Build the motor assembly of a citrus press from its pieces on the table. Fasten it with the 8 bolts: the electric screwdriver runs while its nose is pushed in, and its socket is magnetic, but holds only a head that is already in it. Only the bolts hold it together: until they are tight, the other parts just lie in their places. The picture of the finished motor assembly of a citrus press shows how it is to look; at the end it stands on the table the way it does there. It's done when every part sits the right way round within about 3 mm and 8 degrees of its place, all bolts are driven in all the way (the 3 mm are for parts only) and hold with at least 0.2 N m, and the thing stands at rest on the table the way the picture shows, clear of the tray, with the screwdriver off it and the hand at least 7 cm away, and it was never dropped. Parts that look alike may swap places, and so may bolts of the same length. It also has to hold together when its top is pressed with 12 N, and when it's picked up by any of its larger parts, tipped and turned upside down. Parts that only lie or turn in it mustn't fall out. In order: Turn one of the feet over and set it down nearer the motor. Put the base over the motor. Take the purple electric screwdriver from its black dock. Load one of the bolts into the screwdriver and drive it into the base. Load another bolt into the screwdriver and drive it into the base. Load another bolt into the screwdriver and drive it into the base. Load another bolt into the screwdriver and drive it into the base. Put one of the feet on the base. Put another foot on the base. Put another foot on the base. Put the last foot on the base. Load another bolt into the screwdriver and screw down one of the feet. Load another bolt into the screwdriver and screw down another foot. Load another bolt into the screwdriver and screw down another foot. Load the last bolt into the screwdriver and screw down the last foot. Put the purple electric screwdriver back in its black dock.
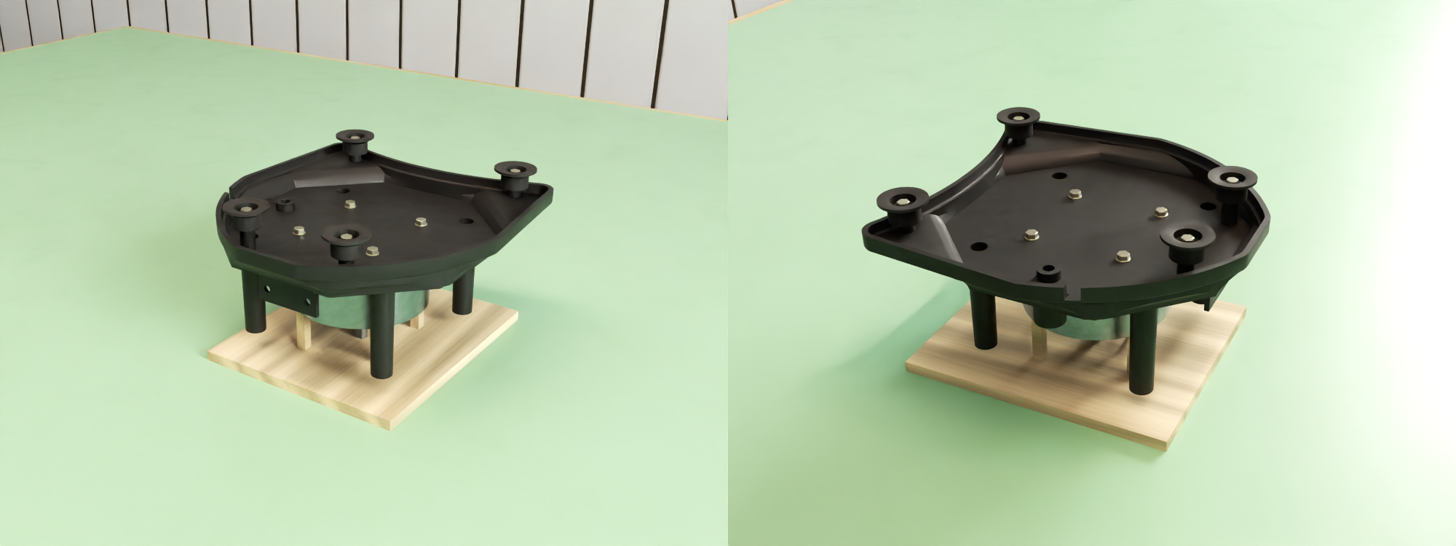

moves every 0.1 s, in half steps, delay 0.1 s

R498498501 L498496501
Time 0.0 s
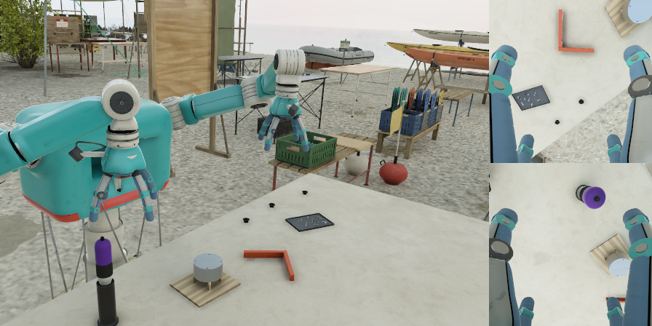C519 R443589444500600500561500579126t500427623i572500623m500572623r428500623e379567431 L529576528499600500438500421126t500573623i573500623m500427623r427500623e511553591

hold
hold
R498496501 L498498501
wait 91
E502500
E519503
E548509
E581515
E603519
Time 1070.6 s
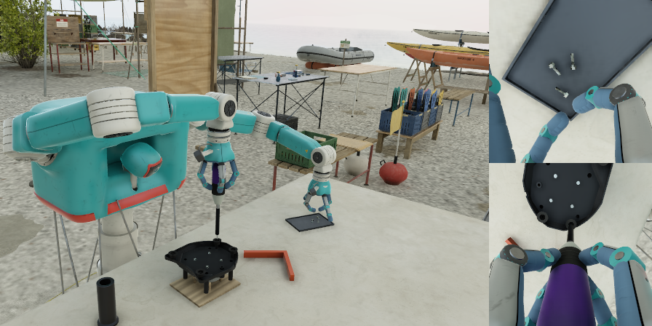C519 R486603509502600499474501597027t500478620i520500619m500519619r479500620e435545457 L574661601499600499405499468011t500512611i596500609m500488611r404500608e519592647

Ri466499474m497468477r535499473
Ri466499474m497468477r535499473
R500496500i466499474m497468477r535499473
R500500500i466499474m497468477r535499473
R498502501i466499474m497468477r535499473
R499502503i466499474m497468477r535499473
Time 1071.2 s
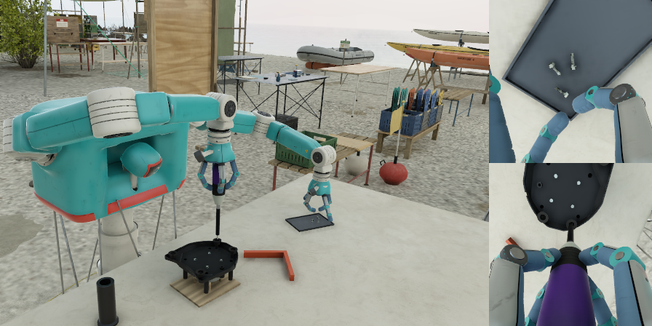C519 R487604509502600499474501597027t500478620i520500619m500519619r479500620e436545457 L574661601499600499405499468011t500512611i596500609m500488611r404500608e519592647

R499502503i466499474m497468477r535499473
R499500503i466499474m497468477r535499473
R498500501i466499474m497468477r535499473
Ri466499474m497468477r535499473
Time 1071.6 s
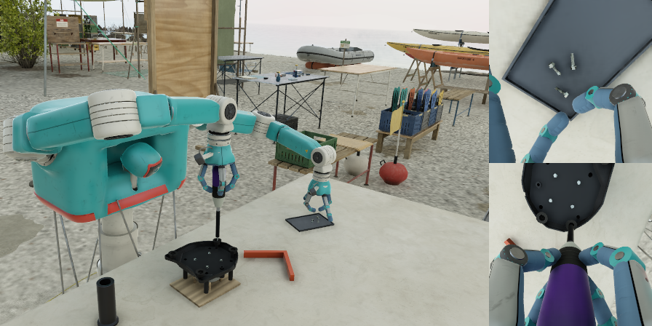C519 R487606509502600499474501597027t500478620i520500619m500519619r479500620e436546457 L574661601499600499405499468011t500512611i596500609m500488611r404500608e519592647

R498498501i466499474m497468477r535499473
R499498503i466499474m497468477r535499473
R498500501i466499474m497468477r535499473
R498500501i466499474m497468477r535499473
Ri466499474m497468477r535499473
Ri466499474m497468477r535499473
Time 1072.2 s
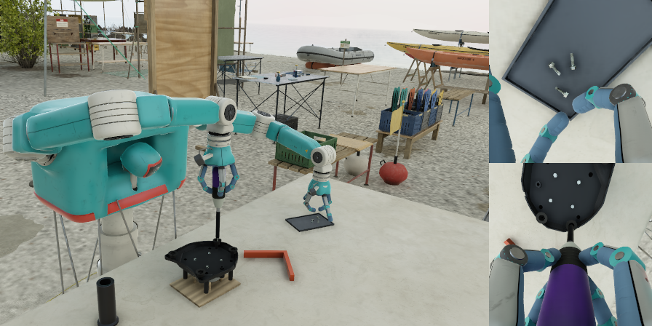C519 R487606509502600499474501597027t500478620i520500619m500519619r479500620e436546457 L574661601499600499405499468011t500512611i596500609m500488611r404500608e519592647

Ri466499474m497468477r535499473
Ri466499474m497468477r535499473
Ri466499474m497468477r535499473
Ri466499474m497468477r535499473
Ri466499474m497468477r535499473
Ri466499474m497468477r535499473
Ri466499474m497468477r535499473
Ri466499474m497468477r535499473
Ri466499474m497468477r535499473
Ri466499474m497468477r535499473
Ri466499474m497468477r535499473
Ri466499474m497468477r535499473
Ri466499474m497468477r535499473
Ri466499474m497468477r535499473
Ri466499474m497468477r535499473
Ri466499474m497468477r535499473
Ri466499474m497468477r535499473
Ri466499474m497468477r535499473
Ri466499474m497468477r535499473
Ri466499474m497468477r535499473
Ri466499474m497468477r535499473
Ri466499474m497468477r535499473
Ri466499474m497468477r535499473
Ri466499474m497468477r535499473
Ri466499474m497468477r535499473
Ri466499475m497468477r535499473
Ri466499475m497468477r535499473
Ri466499474m497468477r535499473
Ri466499474m497468477r535499473
Ri466499475m497468477r535499473
Ri466499475m497468477r535499473
Ri466499475m497468477r535499473
Ri466499475m497468477r535499473
Ri466499475m497468477r535499473
Ri466499475m497468477r535499473
Ri466499475m497468477r535499473
Ri466499475m497468477r535499473
Ri466499475m497468477r535499473
Ri466499475m497468477r535499473
Ri466499475m497468477r535499473
Ri466499475m497468477r535499473
Ri466499475m497468477r535499473
Ri466499475m497468477r535499473
Ri466499475m497468477r535499473
Ri466499475m497468477r535499473
Ri466499475m497468477r535499473
Ri466499475m497468477r535499473
Ri466499475m497468477r535499473
Ri466499475m497468477r535499473
Ri466499475m497468477r535499473
Ri466499475m497468477r535499473
Ri466499475m497468477r535499473
Ri466499475m497468477r535499473
Ri466499475m497468477r535499473
Ri466499475m497468477r535499473
Ri466499475m497468477r535499473
Ri466499475m497468477r535499473
Ri466499475m497468477r535499473
Ri466499475m497468477r535499473
R498496501i466499475m497468477r535499473
R498492501i466499475m497468477r535499473
R498490501i466499475m497468477r535499473
Ri466499475m497468477r535499473
Ri466499475m497468477r535499473
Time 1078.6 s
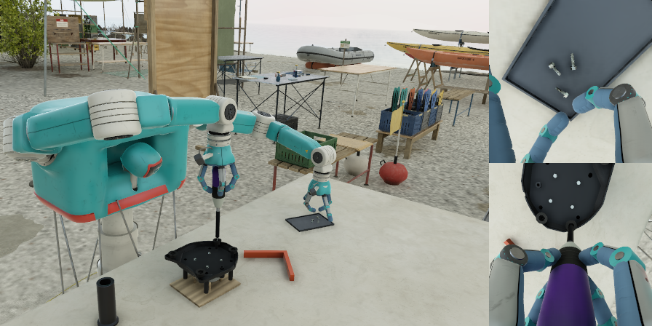C519 R486605509502600499474501597027t500478620i520500619m500519619r479500620e436546457 L574661601499600499405499468011t500512611i596500609m500488611r404500608e519593647

R499496503i466499475m497468477r535499473
R499498503i466499475m497468477r535499473
R498500501i466499475m497468477r535499473
Ri466499475m497468477r535499473
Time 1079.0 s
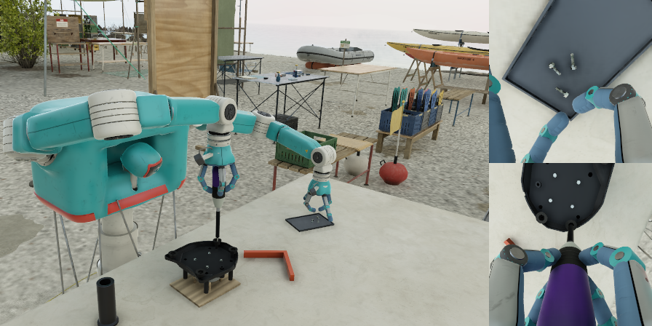C519 R486606509502600499474501597027t500478620i520500619m500519619r479500620e436546457 L574661601499600499405499468011t500512611i596500609m500488611r404500608e519592647

R496498501i466499475m497468477r535499473
Ri466499475m497468477r535499473
R498496501i466499475m497468477r535499473
Ri466499475m497468477r535499473
Ri466499475m497468477r535499473
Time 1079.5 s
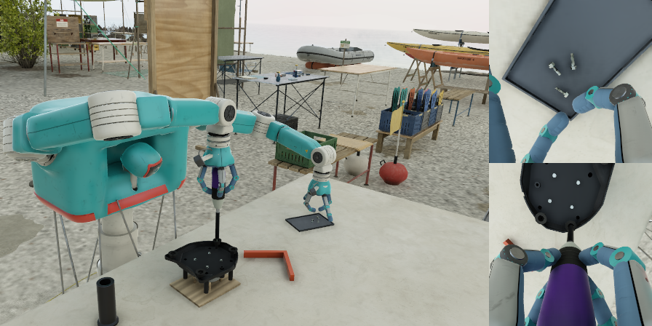C519 R486606509502600499474501597027t500478620i520500619m500519619r479500620e436546457 L574661601499600499405499468011t500512611i596500609m500488611r404500608e519592647

Ri466499475m497468477r535499473
Ri466499475m497468477r535499473
Ri466499475m497468477r535499473
Ri466499475m497468477r535499473
Ri466499475m497468477r535499473
Ri466499475m497468477r535499473
R497496499i466499475m497468477r535499473
Ri466499475m497468477r535499473
Ri466499475m497468477r535499473
R496496501i466499475m497468477r535499473
R498498501i466499475m497468477r535499473
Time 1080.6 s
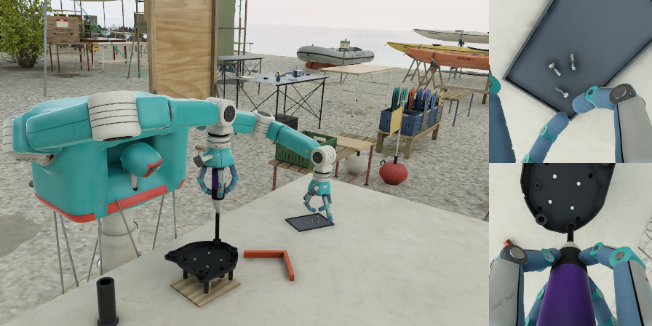C519 R486607509502600499474501597027t500478620i520500619m500519619r479500620e436547457 L574661601499600499405499468011t500512611i596500609m500488611r404500608e519592647

R498498501i466499475m497468477r535499473
R499498503i466499475m497468477r535499473
R499498503i466499475m497468477r535499473
R498498501i466499475m497468477r535499473
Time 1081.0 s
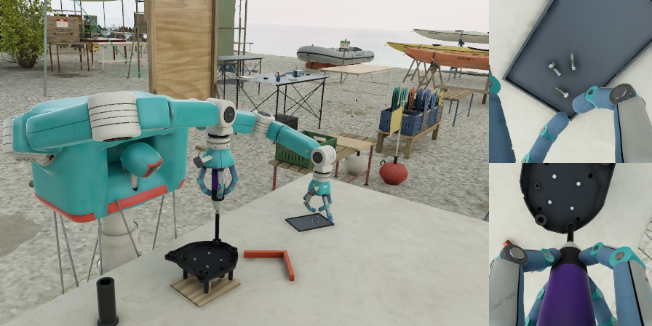C519 R486607509502600499474501597027t500478620i520500619m500519619r479500620e436547457 L574661601499600499405499468011t500512611i596500609m500488611r404500608e519592647

Ri466499475m497468477r535499473
R498496501i466499475m497468477r535499473
R498496501i466499475m497468477r535499473
Ri466499475m497468477r535499473
Ri466499475m497468477r535499473
Ri466499475m497468477r535499473
Ri466499475m497468477r535499474
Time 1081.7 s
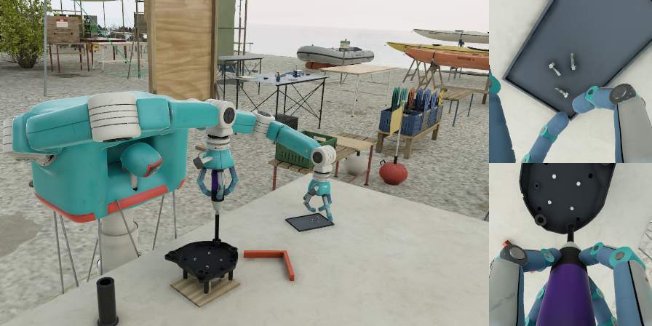C519 R486608509502600499474501597027t500478620i520500619m500519619r479500620e436547456 L574661601499600499405499468011t500512611i596500609m500488611r404500608e519592647

Ri466499475m497468477r535499474
Ri466499475m497468477r535499473
Ri466499475m497468477r535499473
Ri466499475m497468477r535499473
Ri466499475m497468477r535499474
Ri466499475m497468477r535499474
Ri466499475m497468477r535499473
Ri466499475m497468477r535499473
Ri466499475m497468477r535499474
Ri466499475m497468477r535499474
Ri466499475m497468477r535499474
Ri466499475m497468477r535499473
Ri466499475m497468477r535499473
Ri466499475m497468477r535499474
Ri466499475m497468477r535499474
Ri466499475m497468477r535499473
Ri466499475m497468477r535499473
Ri466499475m497468477r535499474
Ri466499475m497468477r535499474
Ri466499475m497468477r535499473
Ri466499475m497468477r535499473
Ri466499475m497468477r535499474
Ri466499475m497468477r535499474
Ri466499475m497468477r535499473
Ri466499475m497468477r535499473
Ri466499475m497468477r535499474
Ri466499475m497468477r535499474
Ri466499475m497468477r535499473
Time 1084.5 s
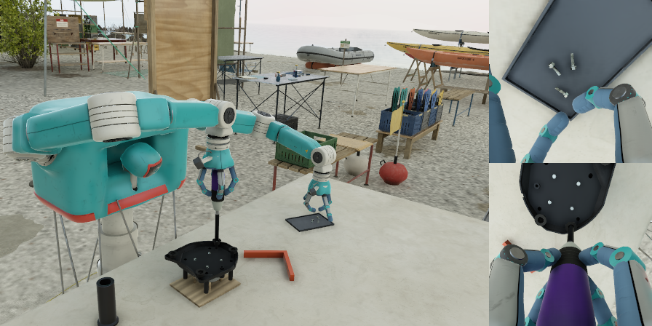C519 R486608509502600499474501597027t500478620i520500619m500519619r479500620e436547456 L574661601499600499405499468011t500512611i596500609m500488611r404500608e519592647

Ri466499475m497468477r535499473
Ri466499475m497468477r535499474
Ri466499475m497468477r535499474
Ri466499475m497468477r535499473
Ri466499475m497468477r535499473
Ri466499475m497468477r535499474
Ri466499475m497468477r535499474
Ri466499475m497468477r535499473
Ri466499475m497468477r535499473
Ri466499475m497468477r535499474
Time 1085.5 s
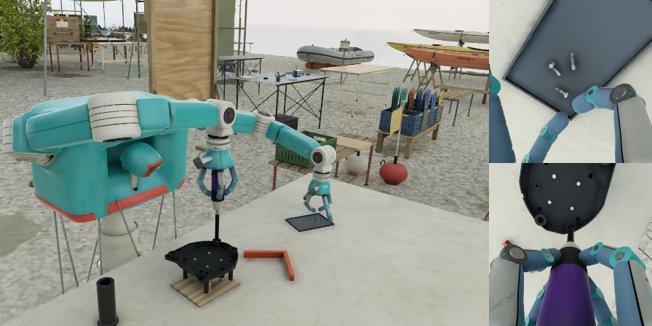C519 R486608509502600499474501597027t500478620i520500619m500519619r479500620e436547456 L574661601499600499405499468011t500512611i596500609m500488611r404500608e519592647

Ri466499475m497468477r535499474
Ri466499475m497468477r535499473
Ri466499475m497468477r535499473
Ri466499475m497468477r535499474
Ri466499475m497468477r535499474
Ri466499475m497468477r535499473
Ri466499475m497468477r535499473
Ri466499475m497468477r535499474
Ri466499475m497468477r535499474
Ri466499475m497468477r535499473
Ri466499475m497468477r535499473
Ri466499475m497468477r535499474
Ri466499475m497468477r535499474
Ri466499475m497468476r535499473
Ri466499475m497468477r535499473
Ri466499475m497468477r535499473
Ri466499475m497468476r535499473
Ri466499475m497468476r535499473
Ri466499475m497468476r535499473
Ri466499475m497468476r535499473
Ri466499475m497468476r535499473
Ri466499475m497468476r535499473
Ri466499475m497468476r535499473
Ri466499475m497468476r535499473
Ri466499475m497468476r535499473
Ri466499475m497468476r535499473
Ri466499475m497468476r535499473
Ri466499475m497468476r535499473
Ri466499475m497468476r535499473
Ri466499475m497468476r535499473
Ri466499475m497468476r535499473
Ri466499475m497468476r535499473
Ri466499475m497468476r535499473
Ri466499475m497468476r535499473
Ri466499475m497468476r535499473
Ri466499475m497468476r535499473
Ri466499475m497468476r535499473
Ri466499475m497468476r535499473
Ri466499475m497468476r535499473
Ri466499475m497468476r535499473
Ri466499475m497468476r535499473
Ri466499475m497468476r535499473
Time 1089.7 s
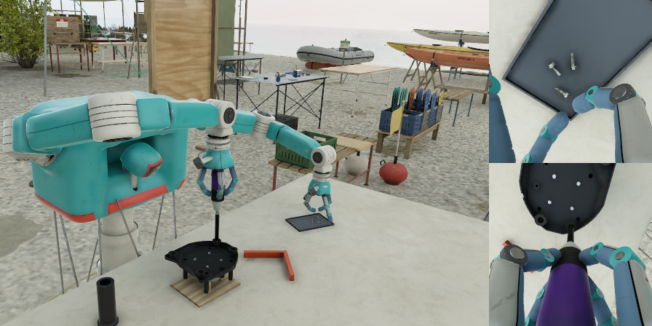C519 R486608509502600499474501597027t500478620i520500619m500519619r479500620e436547456 L574661601499600499405499468011t500512611i596500609m500488611r404500608e519592647

Ri466499475m497468476r535499473
R498498501i466499475m497468476r535499473
R499502503i466499475m497468476r535499473
Ri466499475m497468476r535499473
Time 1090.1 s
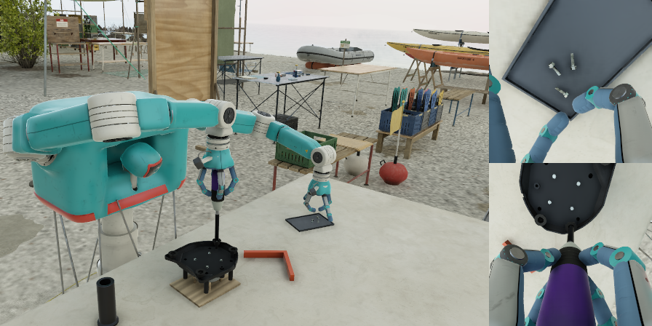C519 R486608509502600499474501597027t500478620i520500619m500519619r479500620e436547456 L574661601499600499405499468011t500512611i596500609m500488611r404500608e519592647

R498504501i467499476m497468477r535499474
Ri467499476m497468477r535499474
Ri467499476m497468477r535499474
R500504500i466499476m497468477r535499474
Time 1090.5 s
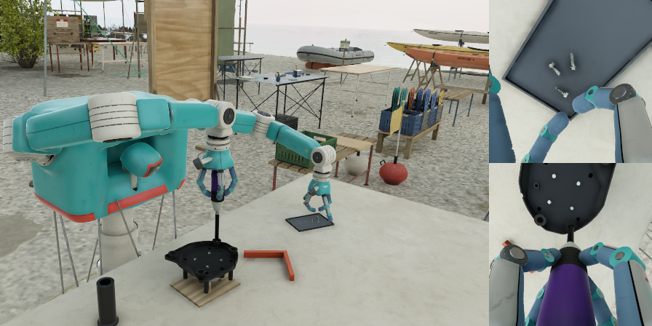C519 R486608509502600499474501597027t500478620i520500619m500519619r479500620e436547456 L573661601499600499405499468011t500512611i596500609m500488611r404500608e519592647

Ri466499475m497468476r535499473
Ri467499476m497468477r535499474
R498504501i467499476m497468477r535499474
Ri467499475m497468477r535499473
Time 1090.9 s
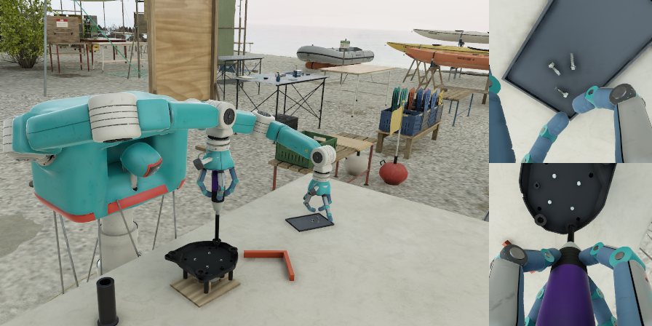C519 R486608509502600499474501597027t500478620i520500619m500519619r479500620e436547456 L573661601499600499405499468011t500512611i596500609m500488611r404500608e519593647

R498504501i467499475m497468477r535499473
R498504501i467499476m497468477r535499474
Ri467499476m497468477r535499474
R498506501i467499476m497468477r535499474
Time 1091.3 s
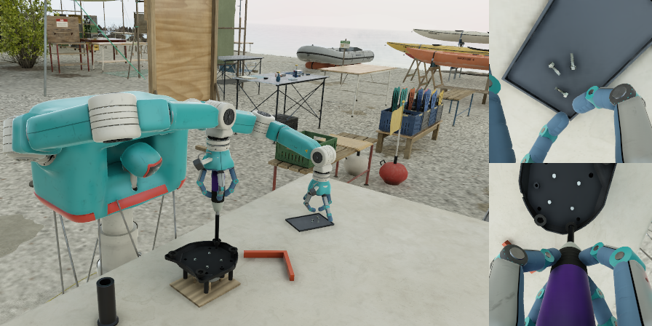C519 R486609509502600499474501597027t500478620i520500619m500519619r479500620e436548456 L573661601499600499405499468011t500512611i596500609m500488611r404500608e519593647

Ri467499476m497468477r535499474
Ri467499476m497468477r535499474
Ri467499476m497468477r535499474
Ri467499476m497468477r535499474
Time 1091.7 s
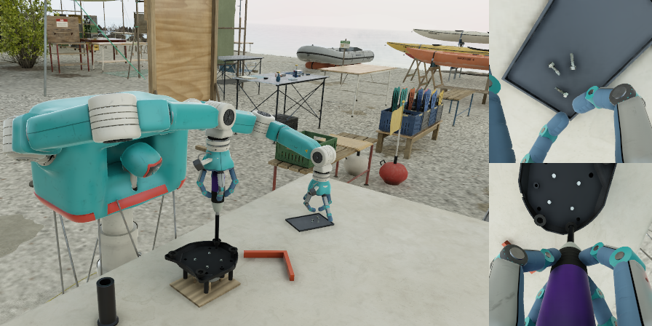C519 R486609509502600499474501597027t500478620i520500619m500519619r479500620e436548456 L573661601499600499405499468011t500512611i596500609m500488611r404500608e519592647

Ri467499476m497468477r535499474
Ri467499476m497468477r535499474
R498506501i467499476m497468477r535499474
Ri467499476m497468477r535499474
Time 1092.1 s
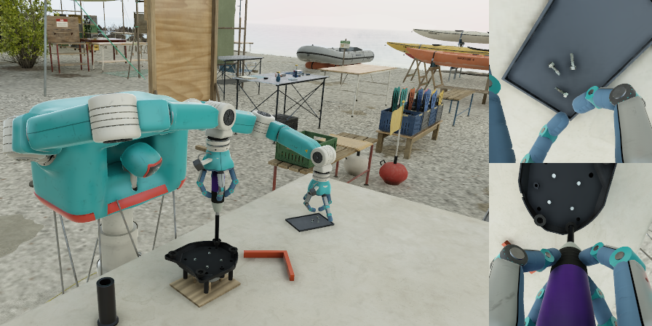C519 R486609509502600499474501597027t500478620i520500619m500519619r479500620e436548456 L573661601499600499405499468011t500512611i596500609m500488611r404500608e519592647

Ri467499476m497468477r535499474
Ri467499476m497468477r535499474
Ri467499476m497468477r535499474
Ri467499476m497468477r535499474
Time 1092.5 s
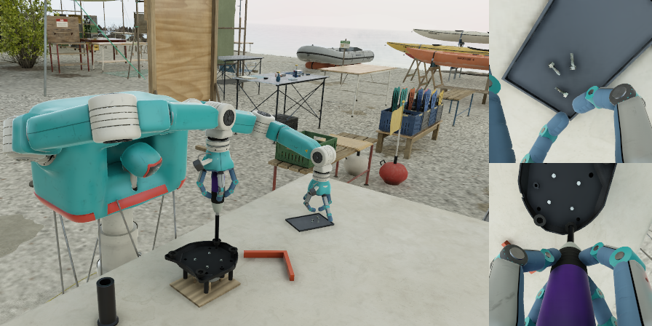C519 R486609509502600499474501597027t500478620i520500619m500519619r479500620e436548456 L573661601499600499405499468011t500512611i596500609m500488611r404500608e519592647

Ri467499476m497468477r535499474
R500506500i467499476m497468477r535499474
Ri467499476m497468477r535499474
Ri467499476m497468477r535499474
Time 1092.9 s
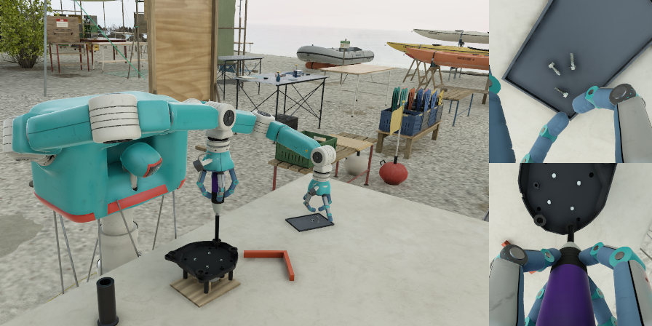C519 R486609509502600499474501597027t500478620i520500619m500519619r479500620e436548457 L573661601499600499405499468011t500512611i596500609m500488611r404500608e519592647

Ri467499476m497468477r535499474
Ri467499476m497468477r535499474
Ri467499476m497468477r535499474
Ri467499476m497468477r535499474
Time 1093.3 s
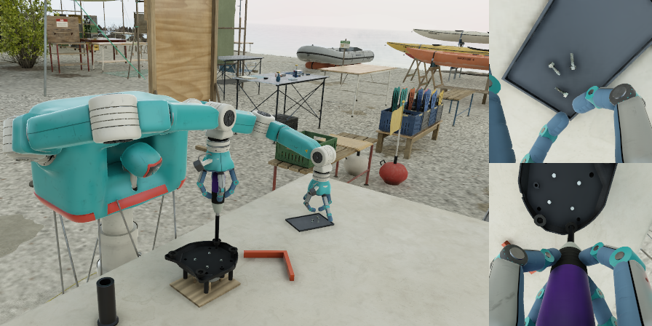C519 R486610509502600499474501597027t500478620i520500619m500519619r479500620e436548457 L573661601499600499405499468011t500512611i596500609m500488611r404500608e519592647

R498506501i467499476m497468477r535499474
Ri467499476m497468477r535499474
Ri467499476m497468477r535499473
Ri467499476m497468477r535499473
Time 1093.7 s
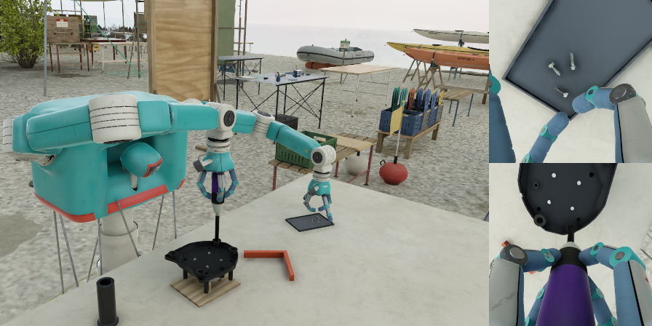C519 R486610509502600499474501597027t500478620i520500619m500519619r479500620e436548457 L573661601499600499405499468011t500512611i596500609m500488611r404500608e519592647

Rt500524484i467499476m497468477r535499473
Ri467499476m497468477r535499474
Ri467499476m497468477r535499474
Ri467499476m497468477r535499473
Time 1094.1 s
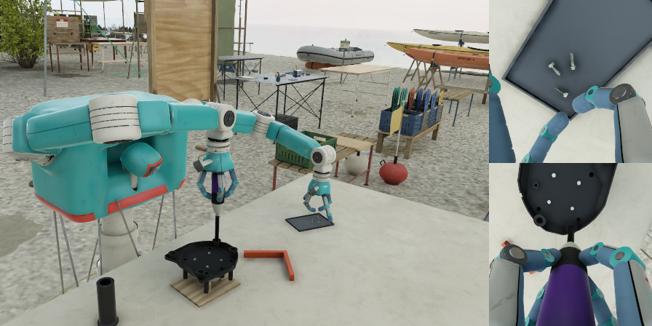C519 R486610509502600499474501597027t500478620i520500619m500519619r479500620e436548457 L573661601499600499405499468011t500512611i596500609m500488611r404500608e519592647

R497506499i467499476m497468477r535499473
Ri467499476m497468477r535499473
Ri467499476m497468477r535499474
Ri467499476m497468477r535499474
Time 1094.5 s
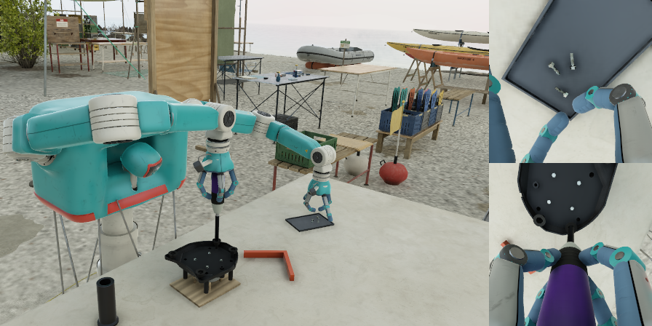C519 R486610509502600499474501597027t500478620i520500619m500519619r479500619e436548456 L573661601499600499405499468011t500512611i596500609m500488611r404500608e519592647

Ri467499476m497468477r535499473
Ri467499476m497468477r535499473
Ri467499476m497468477r535499473
Rt500524485i467499476m497468477r535499473
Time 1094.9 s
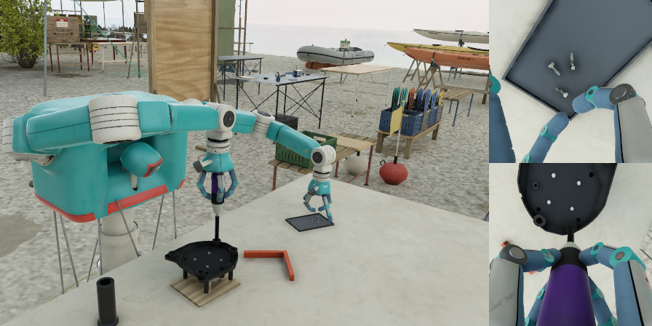C519 R486610509502600499474501597027t500478620i520500619m500519619r479500619e436548456 L573661601499600499405499468011t500512611i596500609m500488611r404500608e519592647

Ri467499476m497468477r535499473
Ri467499476m497468477r535499473
Ri467499476m497468477r535499473
R498506501i467499476m497468477r535499473
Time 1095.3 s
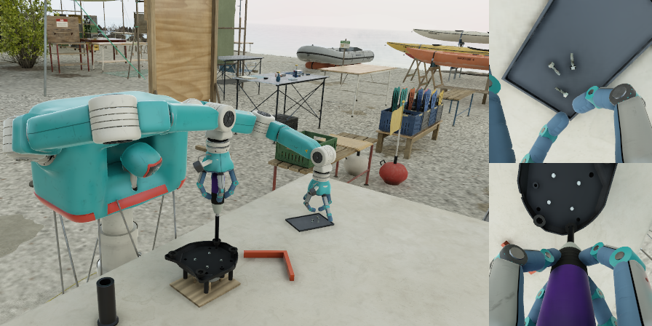C519 R486610509502600499474501597027t500478620i520500619m500519619r479500619e436548456 L573661601499600499405499468011t500512611i596500609m500488611r404500608e519592647

Ri467499476m497468477r535499473
Ri467499476m497468477r535499473
Ri467499476m497468477r535499473
Ri467499476m497468477r535499473e501496504
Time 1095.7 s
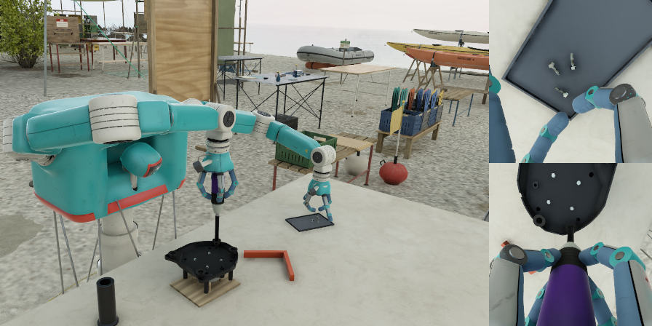C519 R486610509502600499474501597027t500478620i520500619m500519619r479500619e436548456 L573661601499600499405499468011t500512611i596500609m500488611r404500608e519592647

Ri467499476m497468477r535499473
Ri467499476m497468477r535499473
Ri467499476m497468477r535499473
Ri467499476m497468477r535499473
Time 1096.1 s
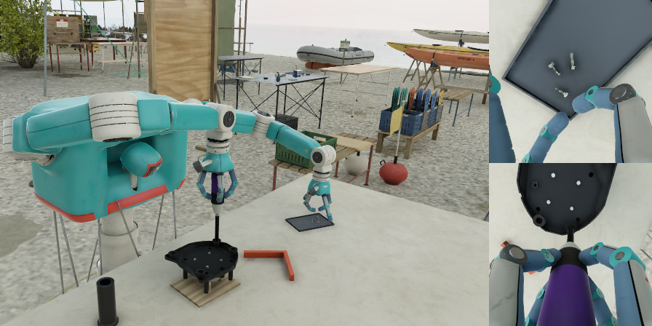C519 R486610509502600499474501597027t500478620i520500619m500519619r479500619e436547457 L573661601499600499405499468011t500512611i596500609m500488611r404500608e519592647

Ri467499476m497468477r535499473
Ri467499476m497468477r535499473
Ri467499476m497468477r535499473
Ri467499476m497468477r535499473
